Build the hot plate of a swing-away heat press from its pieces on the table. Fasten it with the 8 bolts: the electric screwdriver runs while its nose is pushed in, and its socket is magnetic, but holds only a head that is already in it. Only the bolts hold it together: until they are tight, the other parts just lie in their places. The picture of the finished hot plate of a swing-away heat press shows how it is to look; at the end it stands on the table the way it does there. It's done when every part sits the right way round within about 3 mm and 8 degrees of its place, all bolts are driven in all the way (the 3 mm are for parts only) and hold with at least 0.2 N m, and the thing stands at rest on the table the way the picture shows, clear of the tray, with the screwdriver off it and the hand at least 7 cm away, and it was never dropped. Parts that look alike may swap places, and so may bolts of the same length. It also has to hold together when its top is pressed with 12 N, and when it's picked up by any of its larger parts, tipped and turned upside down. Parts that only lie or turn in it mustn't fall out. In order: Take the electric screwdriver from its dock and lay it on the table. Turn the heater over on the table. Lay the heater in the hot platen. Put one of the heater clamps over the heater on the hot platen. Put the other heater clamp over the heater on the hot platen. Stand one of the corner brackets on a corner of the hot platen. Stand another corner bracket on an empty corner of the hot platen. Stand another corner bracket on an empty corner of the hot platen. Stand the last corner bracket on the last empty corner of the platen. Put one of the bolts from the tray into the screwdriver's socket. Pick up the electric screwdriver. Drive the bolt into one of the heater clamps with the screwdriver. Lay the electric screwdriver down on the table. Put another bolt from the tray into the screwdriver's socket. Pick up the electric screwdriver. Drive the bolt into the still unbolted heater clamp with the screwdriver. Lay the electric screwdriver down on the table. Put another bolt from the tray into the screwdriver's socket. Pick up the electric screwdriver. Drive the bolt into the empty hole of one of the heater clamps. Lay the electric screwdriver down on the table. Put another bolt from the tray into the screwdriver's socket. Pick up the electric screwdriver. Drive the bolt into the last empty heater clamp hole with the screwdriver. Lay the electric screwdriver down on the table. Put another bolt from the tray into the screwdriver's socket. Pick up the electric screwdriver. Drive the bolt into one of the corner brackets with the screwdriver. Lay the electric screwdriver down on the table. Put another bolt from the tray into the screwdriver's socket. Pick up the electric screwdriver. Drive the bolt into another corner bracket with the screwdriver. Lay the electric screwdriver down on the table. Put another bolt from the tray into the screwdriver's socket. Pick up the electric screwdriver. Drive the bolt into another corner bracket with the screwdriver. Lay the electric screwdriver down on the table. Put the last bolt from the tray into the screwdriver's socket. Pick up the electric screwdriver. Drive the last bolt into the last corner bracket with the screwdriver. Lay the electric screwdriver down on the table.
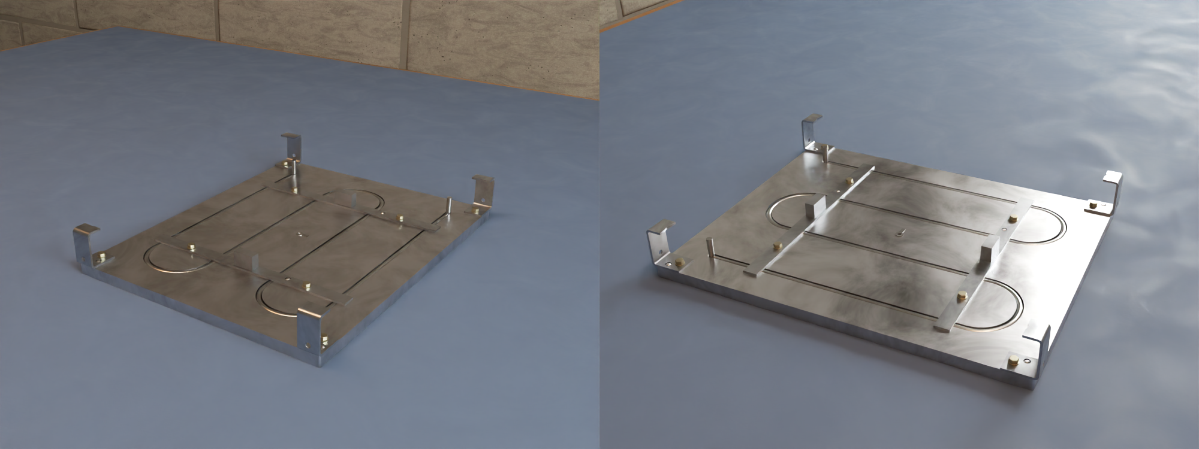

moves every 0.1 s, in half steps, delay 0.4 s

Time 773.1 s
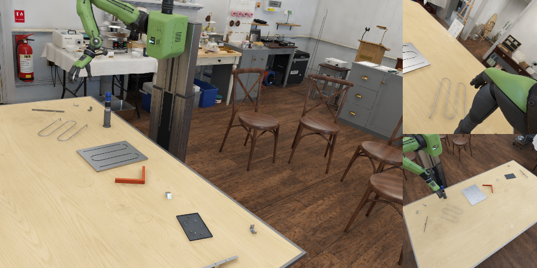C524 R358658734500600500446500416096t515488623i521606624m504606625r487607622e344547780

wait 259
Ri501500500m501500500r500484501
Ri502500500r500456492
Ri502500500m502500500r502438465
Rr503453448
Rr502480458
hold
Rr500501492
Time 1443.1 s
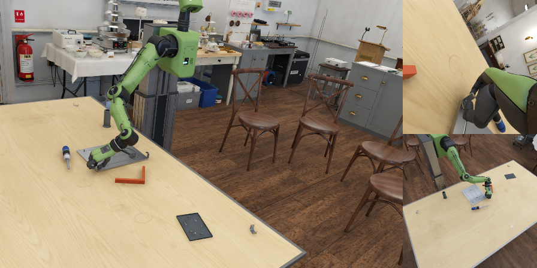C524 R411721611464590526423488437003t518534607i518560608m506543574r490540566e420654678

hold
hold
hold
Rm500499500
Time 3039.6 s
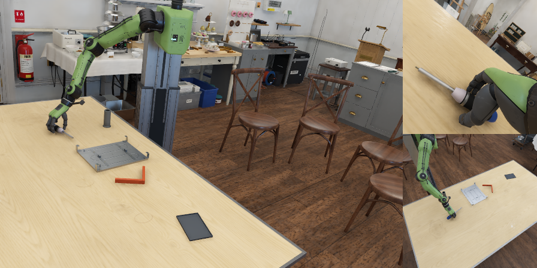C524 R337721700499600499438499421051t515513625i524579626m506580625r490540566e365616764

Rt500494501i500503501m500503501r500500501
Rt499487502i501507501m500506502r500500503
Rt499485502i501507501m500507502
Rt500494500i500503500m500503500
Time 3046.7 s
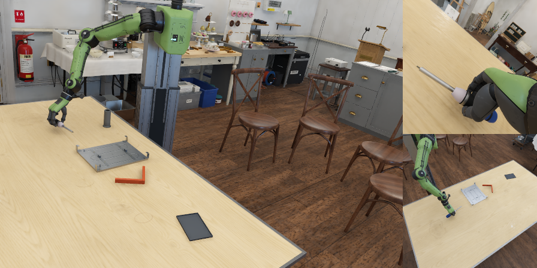C524 R337712701500600501438501421026t516528623i523569625m506569624r490543556e359605762

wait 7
Rt501524492
R500492500500502500500
R499476504502502498500
R502460502504500499500t502524491
R506462487506486503500
R511474473507474507500i499488497
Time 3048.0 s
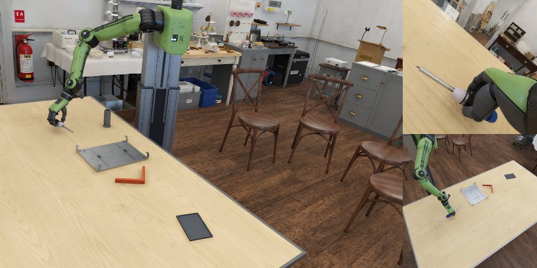C524 R337712701500600501438501421026t516528624i523569625m506569624r490543556e359605762

R513484472507466507500
R512490478507464507500
R511494482505464509500
R511494482505464509500
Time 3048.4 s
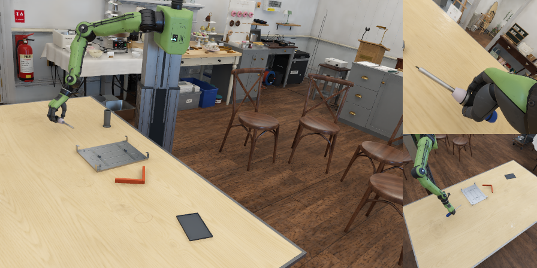C524 R337706699499600504443503418026t515528624i523568625m506569624r490543556e356596757

R512492480505464509500
R512490478503464509500
R512490476503464509500
R512490478502464511500
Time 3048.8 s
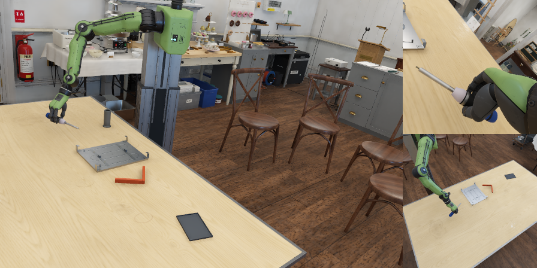C524 R339704695491599508465504406026t515528623i523569625m506569624r490543556e355594754

R512490480500464510500
R512490480500464510500
R512488480500464510500
R512488480498464510500
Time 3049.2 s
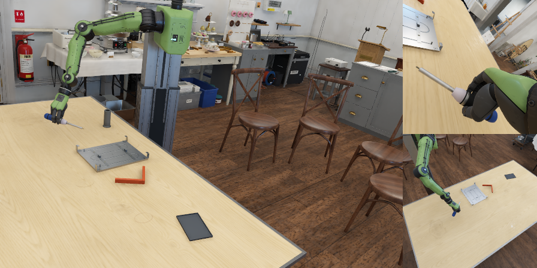C524 R341702690483598507490505401026t516528623i523569625m506569624r490543556e355594752

R514488480498464510500
R514490480498464510500
R514488478498464510500
R512488480496464510500
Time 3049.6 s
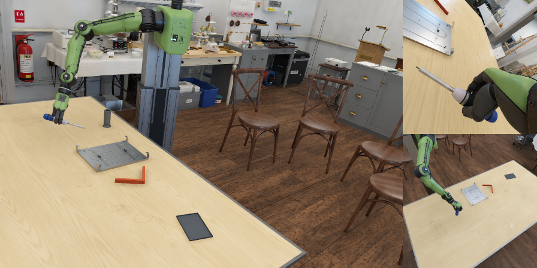C524 R343700685474597502516507402026t516528623i523569625m506569624r490543556e356593750

R514488480494464511500
R513488482494466511500
R515488484494466511500
R515488482494464511500
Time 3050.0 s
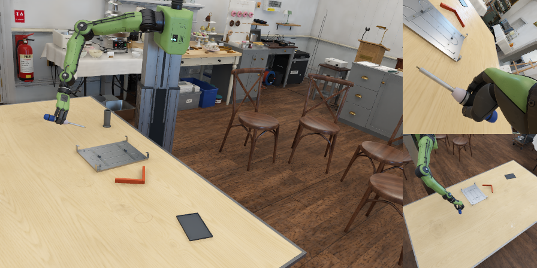C524 R345698681468595493541507409026t516528623i523569625m506569624r490543556e356593748

R516488480492464511500
R516488480492466509500
R515488484490466509500
R515488484490466510500t501524491
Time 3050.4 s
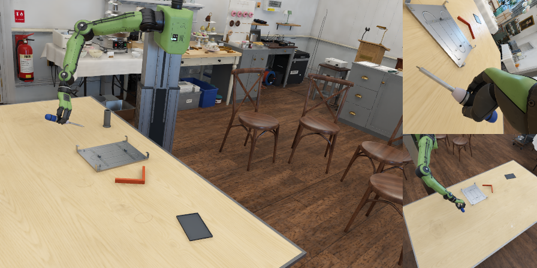C524 R347696676464591481562508422026t516528623i523569625m506569624r490543556e356593747

R515486484488466510500
R517486483488466510500
R517484485486466510500
R519484485486466510500
